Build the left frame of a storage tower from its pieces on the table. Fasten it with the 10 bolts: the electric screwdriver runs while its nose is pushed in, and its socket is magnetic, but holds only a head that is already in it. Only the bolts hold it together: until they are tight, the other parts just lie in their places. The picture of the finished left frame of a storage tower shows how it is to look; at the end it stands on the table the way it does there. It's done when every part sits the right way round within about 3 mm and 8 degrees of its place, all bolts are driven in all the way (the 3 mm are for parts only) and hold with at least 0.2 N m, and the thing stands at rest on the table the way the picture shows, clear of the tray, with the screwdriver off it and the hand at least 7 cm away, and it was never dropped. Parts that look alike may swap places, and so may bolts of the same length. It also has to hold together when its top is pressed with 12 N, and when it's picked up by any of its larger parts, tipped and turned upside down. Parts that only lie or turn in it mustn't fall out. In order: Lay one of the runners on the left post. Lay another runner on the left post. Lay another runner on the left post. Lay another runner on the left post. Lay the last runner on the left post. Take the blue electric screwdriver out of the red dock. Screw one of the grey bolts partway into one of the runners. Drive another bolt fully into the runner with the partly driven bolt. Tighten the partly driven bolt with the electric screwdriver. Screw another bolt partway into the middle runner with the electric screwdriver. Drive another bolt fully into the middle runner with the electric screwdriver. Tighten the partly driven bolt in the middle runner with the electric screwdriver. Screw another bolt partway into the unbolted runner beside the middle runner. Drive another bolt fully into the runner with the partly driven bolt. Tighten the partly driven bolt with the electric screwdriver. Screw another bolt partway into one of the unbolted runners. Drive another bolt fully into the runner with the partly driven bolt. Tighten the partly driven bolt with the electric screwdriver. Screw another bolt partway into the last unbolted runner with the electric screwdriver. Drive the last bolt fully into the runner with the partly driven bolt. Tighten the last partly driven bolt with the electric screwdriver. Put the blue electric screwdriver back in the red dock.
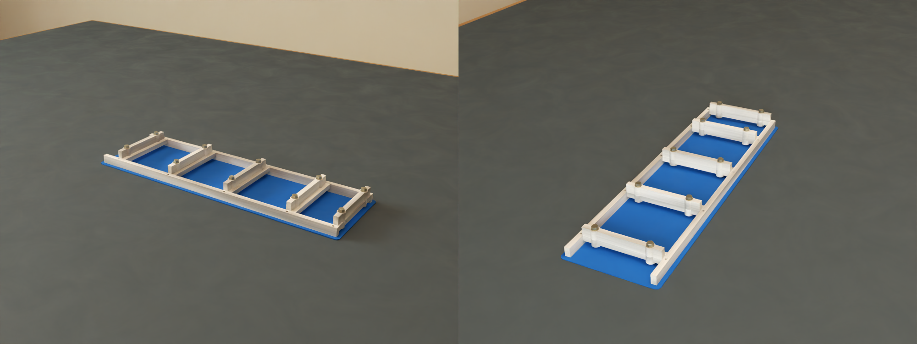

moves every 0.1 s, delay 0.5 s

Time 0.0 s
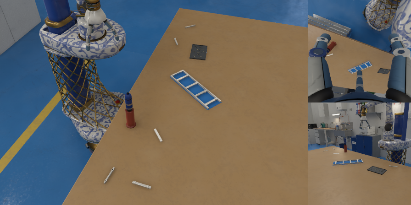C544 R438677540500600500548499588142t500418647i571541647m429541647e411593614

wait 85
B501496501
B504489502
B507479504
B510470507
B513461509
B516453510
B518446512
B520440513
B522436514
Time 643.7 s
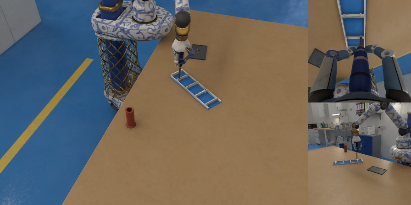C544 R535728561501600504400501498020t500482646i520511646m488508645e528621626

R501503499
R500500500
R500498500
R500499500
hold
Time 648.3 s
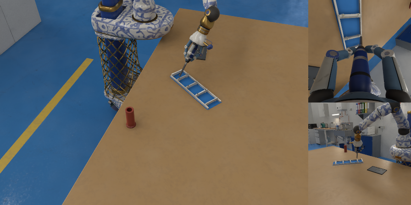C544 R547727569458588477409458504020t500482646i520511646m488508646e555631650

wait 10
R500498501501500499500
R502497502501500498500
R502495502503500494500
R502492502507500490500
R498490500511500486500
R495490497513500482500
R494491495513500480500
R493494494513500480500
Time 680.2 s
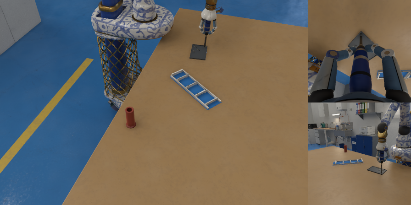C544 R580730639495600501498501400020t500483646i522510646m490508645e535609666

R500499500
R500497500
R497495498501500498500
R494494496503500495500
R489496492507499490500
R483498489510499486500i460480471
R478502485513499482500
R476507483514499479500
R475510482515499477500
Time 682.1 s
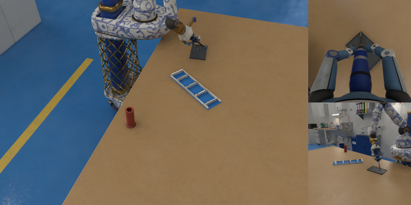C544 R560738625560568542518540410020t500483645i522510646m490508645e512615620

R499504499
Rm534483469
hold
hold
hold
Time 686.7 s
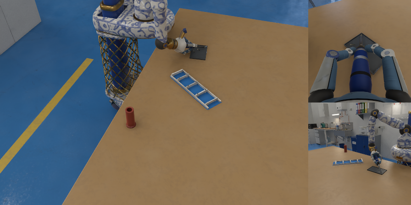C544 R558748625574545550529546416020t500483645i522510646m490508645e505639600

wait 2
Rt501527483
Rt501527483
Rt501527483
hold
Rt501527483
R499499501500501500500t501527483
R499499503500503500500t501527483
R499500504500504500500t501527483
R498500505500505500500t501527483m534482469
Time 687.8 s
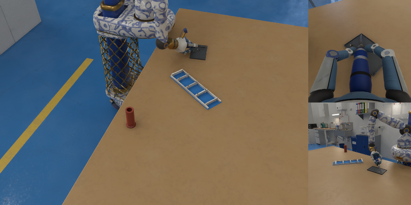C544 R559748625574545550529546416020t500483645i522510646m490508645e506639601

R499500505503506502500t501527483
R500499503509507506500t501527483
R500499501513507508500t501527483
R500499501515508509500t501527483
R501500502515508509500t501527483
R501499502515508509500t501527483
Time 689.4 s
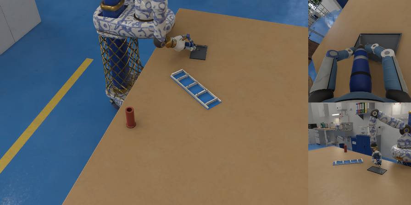C544 R558747628578543546486583447020t500483645i522510646m490508645e507639601

R501499501515508509500t501527484
R500499500515508509500t501527484
R501499500515508509500
R501499500515508509500
R501498500515508509500
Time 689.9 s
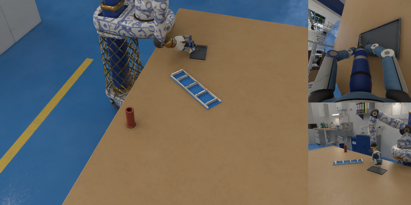C544 R558746628578542547467591475020t500483645i522510646m490508645e509640601

R501498501515509509500
R501498501514509509500
R501499500514508509500t501527484
R501499500515508508500t501527484
R501499500515508508500t501527484
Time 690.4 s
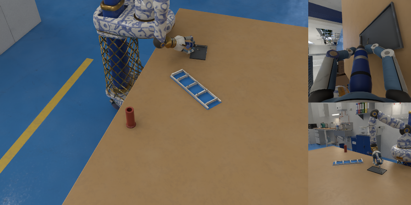C544 R558746627579540547452587507020t500483645i522510646m490508645e510640601

R501498500515508509500t501527484
R501498500515508509500t501527484
R501498500512506507500t501527484
R501498500506503503500t501527484
hold
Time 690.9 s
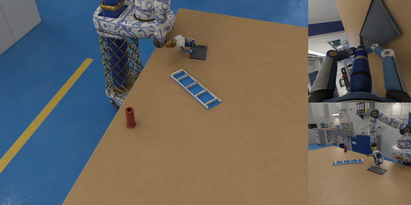C544 R559745627580539546443573537020t500483645i522510646m490508645e511640601

hold
R500499500t501527483
Rt501527483
Rt501527484
Rt501527484
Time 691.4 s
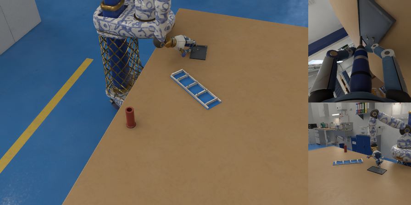C544 R559745627580538546440556558020t500483646i522510646m490508645e512640602

Rt501527484
Rt501527483
R499499500t501527483
Rt501527484
R498499499t501527484
R497498497t501527484
R495496495t501527483
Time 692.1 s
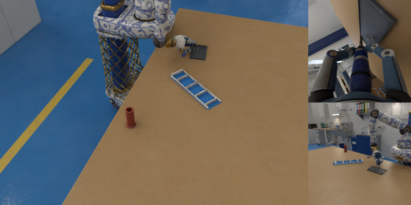C544 R560745627580538546441556558020t500483646i522510646m490508645e512640602

R494494493t501527483
R496490493497499502500t501527484
R499485494494499505500t501527484
R504480498489497508500t501527484
R508477501484495511500t501527484
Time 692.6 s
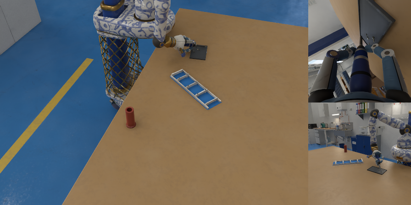C544 R559744626580538546441556558020t500483646i522510646m490508645e512640602

R511476505481493514500t501527484
R513476509480491516500t501527484
R516477511480490517500t501527484
R518479511480489518500t501527484
R520481512481489519500t501527484m534483469
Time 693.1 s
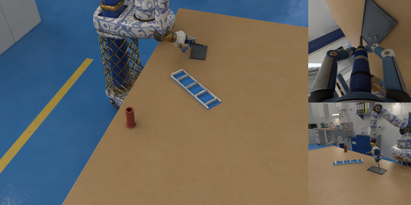C544 R558737624575550543434556550020t500483646i522510646m490508645e512629609

R521482512482488519500t501527483
R522485512483487519500t501527483
R523487512483487519500t501527484
R522490511485488518500t501527484
R520493510487489517500t501527484
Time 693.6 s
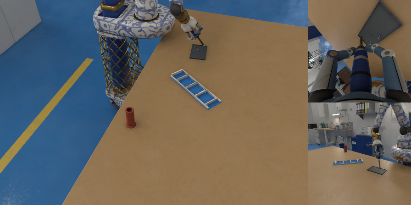C544 R565727629548582530412544518020t500483646i522510646m490508645e516606641

R514496507491492514500t501527483
R508497505494494510500t501527483
R503498502
Rt501527484
Rt501527484
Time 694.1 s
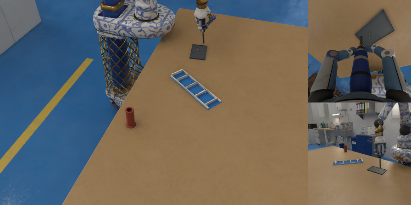C544 R575721634515598513402517491020t500483646i522510646m490508645e520601660

hold
Rt501527483
Rt501527483
hold
Rt501527484
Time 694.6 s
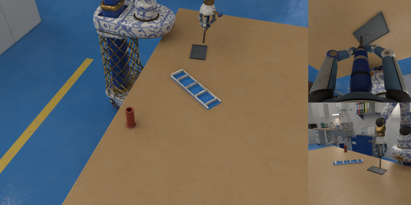C544 R579720636500600505402501482020t500483646i522510646m490508645e527603664

Rt501527484
hold
Rt501527483
Rt501527483
hold
Rt501527484
Rt501527484
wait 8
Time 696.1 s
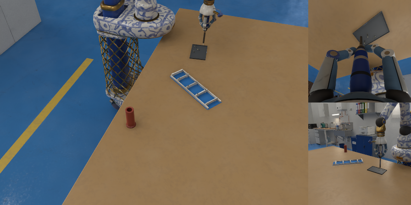C544 R579720636500600505402501482020t500483646i522510646m490508645e527603664

hold
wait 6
R499499499
R496497495
R492496488
R487494479
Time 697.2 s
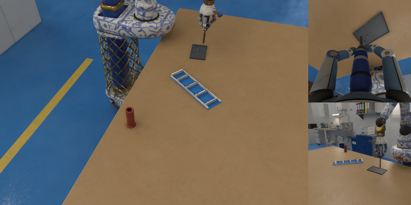C544 R579720636500600505402501482020t500483646i522510646m490508645e527603664

R482494471500502500500
R476496464500503500500
R473497460499503500500
R471498458499504501500
R471498458499504501500
R472498458500505500500
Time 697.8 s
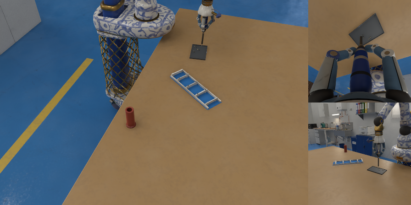C544 R575719631500600505402501482020t500483646i522510646m490508645e525603663

R473498459500505500500
R473498460499504500500
R473499462499504500500
R475500464499504500500
R479502467499503500500
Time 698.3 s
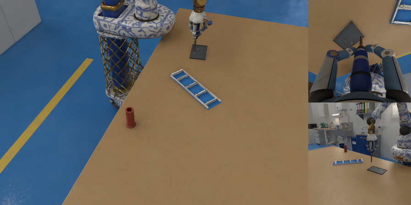C544 R561718611500600505401501488020t500483646i522510646m490508645e522602656

R484503475499502500500
R489504483e499505487
R494505490500501500500
R497505494
R498503498
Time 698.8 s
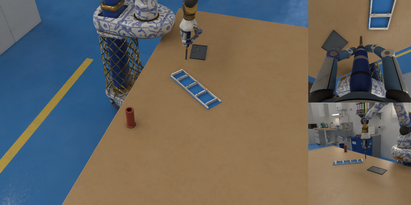C544 R546718589501600505400501497020t500483646i522510646m490508645e521605647

R499501499499500500500
R500500500t501527483
Rt501527483
Rt501527484
Rt501526484
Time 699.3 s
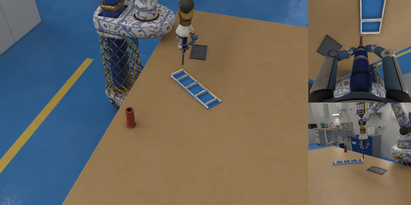C544 R542721583501600505400501498020t500483646i522510646m490508645e521607641

Rt501526484
Rt501527484
Rt501527484
Rt501527484
Rt501526484
Rt501526484
Rt501527484
Rt501527484
Rt501526484
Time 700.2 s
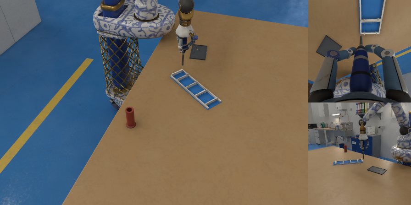C544 R541721583501600504400501498020t500483646i522510646m490508645e521608641

Rt501526484
Rt501526484
Rt501527484
Rt501527484
Rt501526484m534483470
Rt501526484
Rt501526484
Rt501526484
Rt501526484
Rt501526484
Rt501526484
Rt501526484
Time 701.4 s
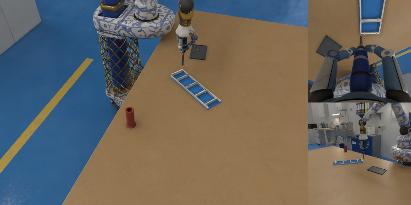C544 R541721583501600504400501498020t500483646i522510646m490508645e521608641

Rt501526484
Rt501526484
Rt501526484 B500499500
Rt501526484 B499496500
Rt501526484 B498493500
Rt501526484 B498491500
Rt501526484 B499491500
Rt501526484 B499494500
Rt501526484
Rt501526484
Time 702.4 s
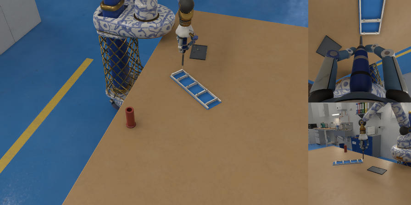C544 R541721582501600504400501498020t500483646i522510646m490508645e521608640

Rt501526484
Rt501526484
Rt501526484
Rt501526484
Rt501526484
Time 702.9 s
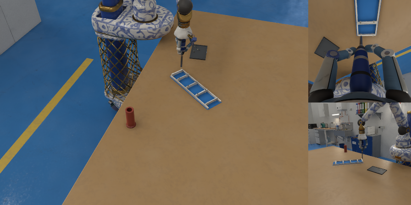C544 R539721579501600504400501498020t500483646i522510646m490508645e519608637

Rt501526484m534484470
Rt501526484
Rt501526484
Rt501526484
Rt501526484
Rt501526484
Rt501526484
Rt501526484
Rt501526484
Rt501526484
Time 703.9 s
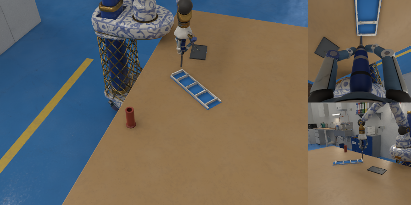C544 R539721579501600504400501498020t500483646i522510646m490508645e519608637

Rt501526484
Rt501526484
R500501500t501526484
R500503500t501526484
R500505500t501526484e500506500
R500505500t501526484
Rt501526484
Rt501526484
Rt501526484
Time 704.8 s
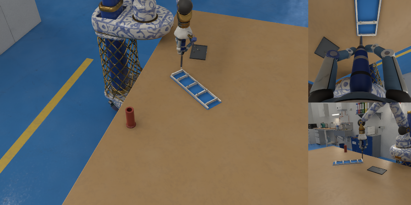C544 R539721579501600504400501498020t500483646i522510646m490508645e519608637

Rt501526484
Rt501526484
Rt501526484
Rt501526484
Rt501526484
Rt501526484
Rt501526484
Rt501526484
Rt501526484
Rt501526484
R500501500t501526484
R500503501t501526484
R500503501t501526484
R500503500t501526484
R500502500t501526484
Rt501526484
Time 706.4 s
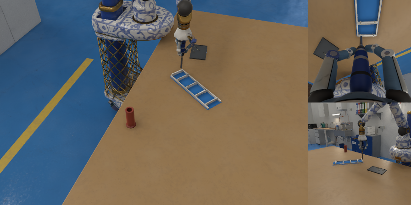C544 R539723579501600504400501498020t500483646i522510646m490508645e519609637

R501500500t501526484
R502500499t501526484
Rt501526484
R501500501t501526484
R499500502t501526484
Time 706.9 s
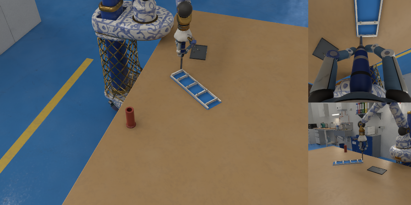C544 R539725579501600504400501498020t500483646i522510646m490508645e520610636

Rt501526484
R498499501t501526484
R498500500t501526484m533484470
R498500499t501526484
R499500498t501526484
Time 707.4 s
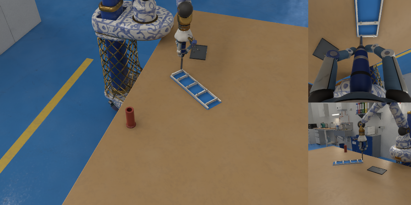C544 R540725579501600504400501498020t500483646i522510646m490508645e520610636

Rt501526484
R501499499t501526484
R502500499t501526484
R502500500t501526484
Rt501526484
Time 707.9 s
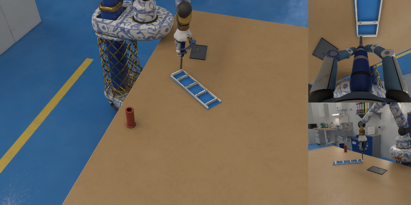C544 R539725579502600504400502498020t500483646i522510646m490508645e520610636

R500500501t501526484
Rt501526484
Rt501526484
Rt501526484
Rt501526484
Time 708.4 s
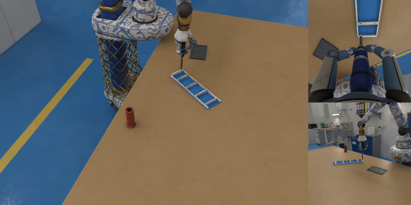C544 R540725579501600504400501498020t500483646i522510646m490508645e520610636

Rt501526484
Rt501526484e510505507
Rt501526484
Rt501526484
R499500500t501526484
Rt501526484
Rt501526484
Rt501526484
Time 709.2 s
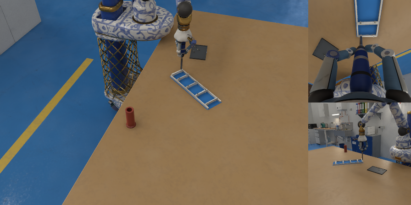C544 R540725579501600504400502498020t500483646i522510646m490508645e522611637

Rt501526484
Rt501526484
Rt501526484
Rt501526484
Rt501526484
Rt501526484
Rt501526484
Rt501526484
Rt501526484
Rt501526484
Rt501526484
Rt501526484
Rt501526484
Rt501526484
Rt501526484
Rt501526484
Rt501526484
Rt501526484
Rt501526484
R500501500t501526484
R500504500t501526485e501505500
R500506500t501526485m533484471
R500505500t501526484
Rt501526484i460480470
Rt501526484
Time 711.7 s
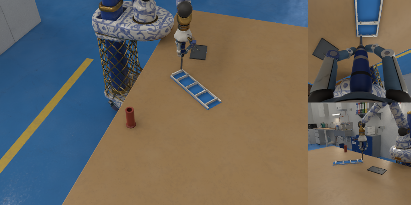C544 R539725579501600504400502498020t500483646i522510646m490508645e523611638

Rt501526485
Rt501526485
Rt501526484
Rt501526484
Rt501526484
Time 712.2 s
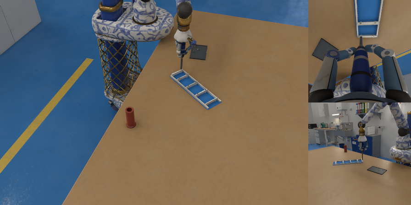C544 R539726579502600504400502498020t500483646i522510646m490508645e523612638

Rt501526484
Rt501526485
Rt501526485
Rt501526484
Rt501526484
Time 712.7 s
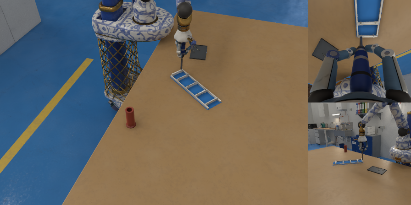C544 R540726579502600504400502498020t500483646i522510646m490508645e523612638

Rt501526484
Rt501526484
Rt501526485
Rt501526485
Rt501526484
